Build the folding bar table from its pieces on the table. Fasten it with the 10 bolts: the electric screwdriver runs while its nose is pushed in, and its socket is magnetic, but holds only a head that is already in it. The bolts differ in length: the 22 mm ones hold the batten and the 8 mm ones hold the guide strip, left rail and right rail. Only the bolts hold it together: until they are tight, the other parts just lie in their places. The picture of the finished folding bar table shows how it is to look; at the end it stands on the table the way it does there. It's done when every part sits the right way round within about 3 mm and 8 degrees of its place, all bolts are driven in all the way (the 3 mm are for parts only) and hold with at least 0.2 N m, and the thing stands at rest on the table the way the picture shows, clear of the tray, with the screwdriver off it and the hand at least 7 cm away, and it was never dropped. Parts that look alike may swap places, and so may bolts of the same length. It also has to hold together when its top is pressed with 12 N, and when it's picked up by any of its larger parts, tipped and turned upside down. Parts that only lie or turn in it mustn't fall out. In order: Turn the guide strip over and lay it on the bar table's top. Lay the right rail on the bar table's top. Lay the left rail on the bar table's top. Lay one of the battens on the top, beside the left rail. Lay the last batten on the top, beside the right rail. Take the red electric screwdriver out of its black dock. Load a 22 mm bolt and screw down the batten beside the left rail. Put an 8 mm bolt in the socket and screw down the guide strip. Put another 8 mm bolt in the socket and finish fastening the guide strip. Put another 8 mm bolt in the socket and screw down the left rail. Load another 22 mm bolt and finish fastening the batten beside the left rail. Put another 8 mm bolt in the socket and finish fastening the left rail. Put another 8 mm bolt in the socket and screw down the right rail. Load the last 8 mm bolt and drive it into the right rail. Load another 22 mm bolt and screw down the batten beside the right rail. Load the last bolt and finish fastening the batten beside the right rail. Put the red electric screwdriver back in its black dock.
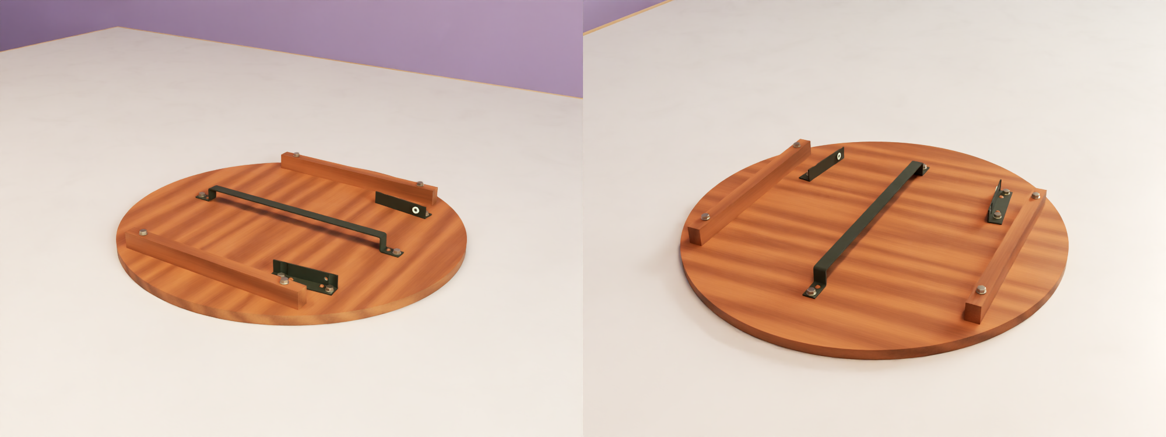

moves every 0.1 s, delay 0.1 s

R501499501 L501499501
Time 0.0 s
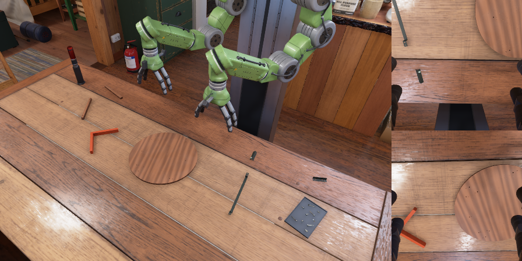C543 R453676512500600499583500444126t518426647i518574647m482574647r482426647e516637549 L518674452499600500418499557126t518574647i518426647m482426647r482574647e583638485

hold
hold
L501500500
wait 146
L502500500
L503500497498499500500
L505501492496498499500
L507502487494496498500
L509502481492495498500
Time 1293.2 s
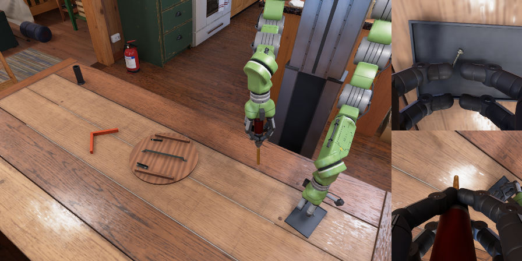C543 R553668421513599494599488501000t520495645i518507645m482507645r482490646e567622496 L604735390500600500431500428005t519510631i518489631m482490631r482511631e644655454

L503507499
L502505499499500500500
L501503500
L501502501
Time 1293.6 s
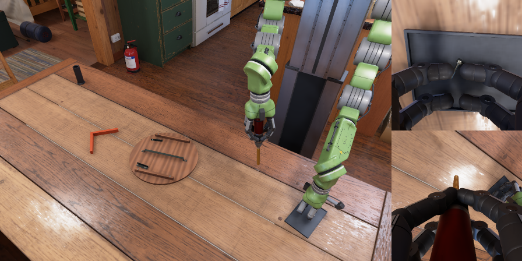C543 R553668421513599494599488501000t520495645i518507645m482507645r482490646e567622496 L605738389500600500431500428005t519510631i518489631m482490631r482511631e644654453

L500501502
hold
hold
Lt500497500i500502500m500503500r500498500
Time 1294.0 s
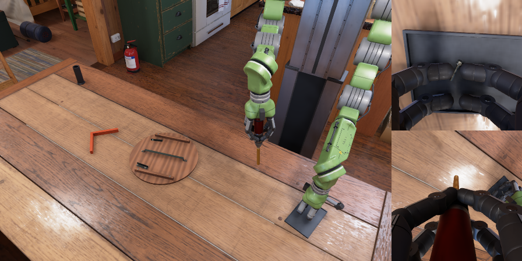C543 R553668421513599494599488501000t520495645i518507645m482507645r482490646e567622496 L605738389500600499431500428005t519510631i518489631m482490631r482511631e644655453

Lt500495500i500505500m500505500r500495500
Lt500495500m500505500
Lt500496500i500505500m500504500r500495500
Lt500500499i500501499m500502499r500499499
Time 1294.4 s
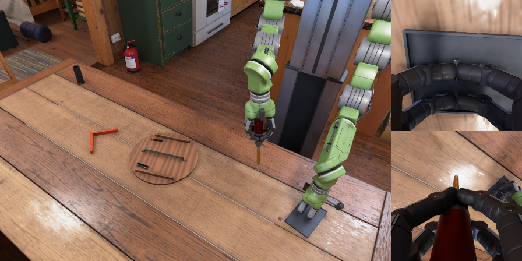C543 R553668421513599494599488501000t520495645i518507645m482507645r482490646e567622496 L605738389500600499431500428000t519506631i518492631m482493631r482507631e644655453

L501501501
hold
L500501501m500501499
L500502501
hold
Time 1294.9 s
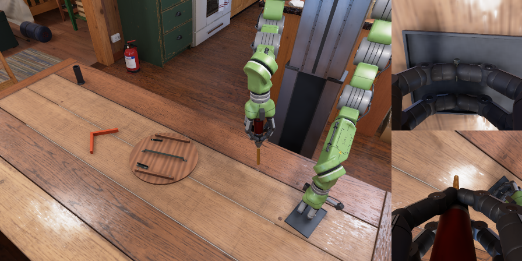C543 R553668421513599494599488501000t520495645i518507645m482507645r482490646e567622496 L605739389500600499431500428000t519506630i518492630m482494631r482507631e644655453

hold
hold
hold
Lt500500501
hold
hold
Lm500501499
hold
hold
Lm500501500
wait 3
Lt500499500i500502500m500503499r500497499
L500500501t500497498i500505498m500505497r500495497
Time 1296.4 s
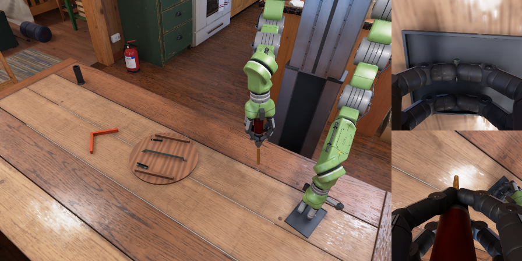C543 R553668421513599493599488501000t520495645i518507645m482507645r482490646e567622496 L605739389500600499431500428000t519506630i518492630m482494630r482507630e644655453

L500499501
L500496501
L501492501m500505497r500495498
L501488501t500497498i500505497m500506497r500494497
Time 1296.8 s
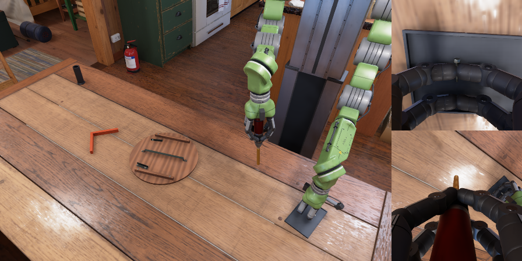C543 R553668420513599494599487501000t520495645i518507645m482507645r482490646e567622496 L605737389500600499431500428000t519506630i518493630m482494630r482506630e644655454

L501487501t500496498i500506497
L500488500i500507496m500507496r500493496
L500492501t500495498
Lm500508496
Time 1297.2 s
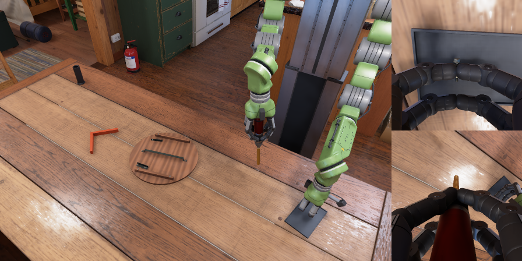C543 R553668421513599494599488501000t520495645i518507645m482507645r482490646e567622496 L605733389500600499431500428000t519506630i518493630m482494630r482506630e645655455

L500498501
Lt500496497
hold
hold
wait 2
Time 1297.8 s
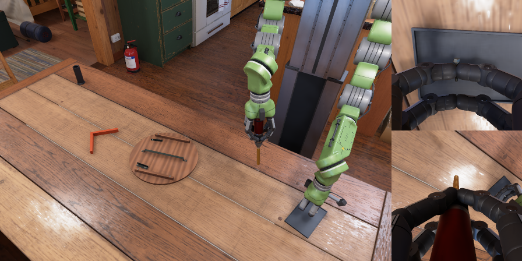C543 R553668421513599494599488501000t520495645i518507645m482507645r482490646e567622496 L605733389500600499431500428000t519506630i518493630m482495630r482506630e645654455

hold
hold
hold
hold
hold
hold
hold
hold
hold
hold
hold
Li500508495
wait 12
L500497501500499500500
L500495501500498500500
L498494502500494500500
L497493504500488499500
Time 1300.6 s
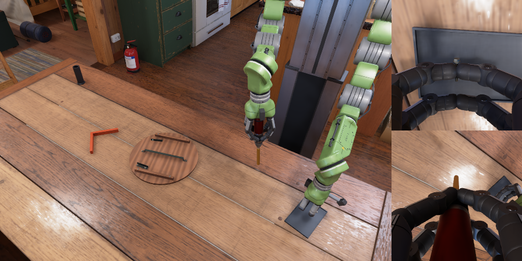C543 R553668421513599494599488501000t520495645i518507645m482507645r482490646e567622496 L605732389500600499432500427000t519506630i518493630m482495630r482506630e645654455

L495493505499481498500
L493493505499476498500
L492494507499471497500
L492495507499467497500
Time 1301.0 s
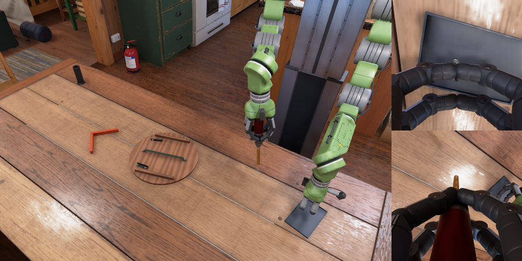C543 R553668421513599494599488501000t520495645i518507645m482507645r482490646e567622496 L603730391503600499451500413000t519506630i518493630m482495630r482506630e644654455

L491496507500465496500
L490496507500464496500
L490496507500465496500
L490496507501465496500
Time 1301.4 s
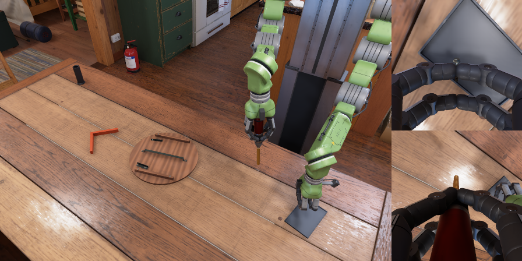C543 R553668421512599494599488501000t520495645i518507645m482507645r482490646e567622496 L599728393508600501498502400000t519506630i518493630m482495630r482506630e640652454

L489495506502465496500
L489496507502464495500
L490496508503464495500
L489496507504465495500
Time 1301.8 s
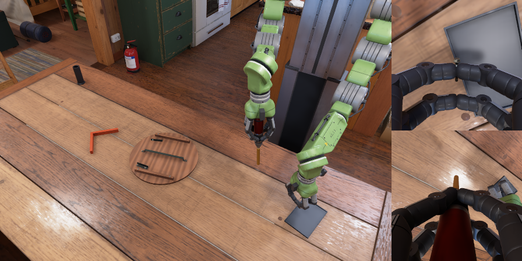C543 R553668421512599494599488501000t520495645i518507645m482507645r482490646e567622496 L595727396513599510553502415000t519506630i518493630m482495630r482506630e634647449

L489496507505466496500
L489496507506465496500
L490496508507465497500
L490495508508465497500
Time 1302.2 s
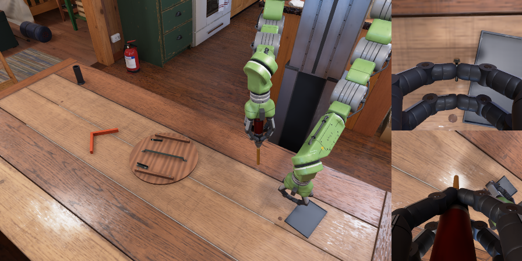C543 R553668421513599494599488501000t520495645i518507645m482507645r482490646e567622496 L590725399511596524587502451000t519506630i518493630m482495630r482506630e629641442

L490495508509466498500
L489495507509466499500
L489496508510466500500
L489495509511466502500
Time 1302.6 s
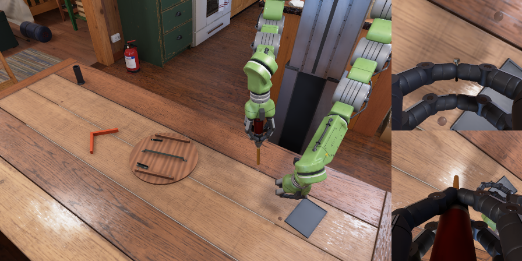C543 R553668421513599494599488501000t520495645i518507645m482507645r482490646e567622496 L586724401501593537600503492000t519506630i518493630m482495630r482506630e628638438

L488495510512467504500
R501498502 L489495510512467505500e514506503
L489496511513468507500
L488495512513468509500
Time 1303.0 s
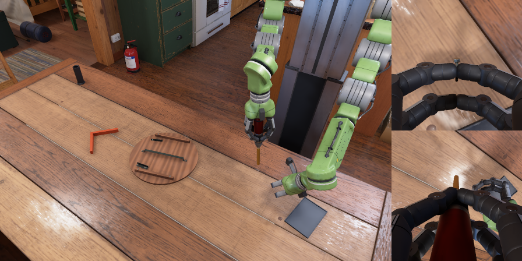C543 R553668421513599494599487501000t520495645i518507645m482507645r482490646e567622497 L580722405477585547592503540000t519506630i518493630m482495630r482506630e632637437

L487495513512469511500
L486496513512470513500
L486496514512471516500
L485496515511472519500
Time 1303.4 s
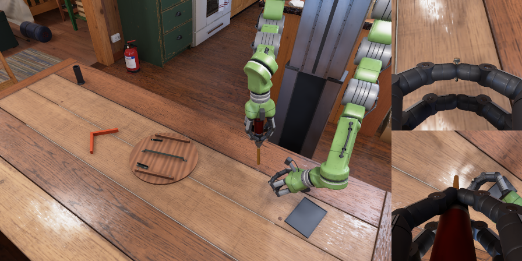C543 R553668421513599494599487501000t520495645i518507645m482507645r482490646e567622497 L574720410445571543565504576000t519506630i518493630m482495630r482506630e641643446

L484497516509473522500
L483496516508475524500
L483495516506478525500
L483494515504480525500
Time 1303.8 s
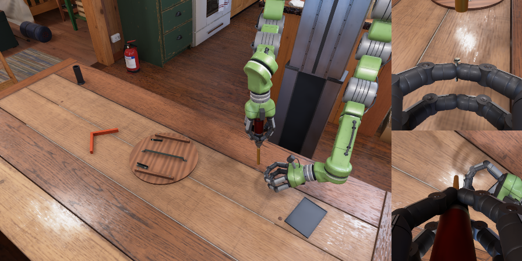C543 R553668421513599494599487501000t520495645i518507645m482507645r482490646e567622496 L566718415415546525530504595000t519506630i518493630m482495630r482506630e650650460

L486495513503484522500
L489496511502488518500
L493495507500492512500
L497496504500495507500
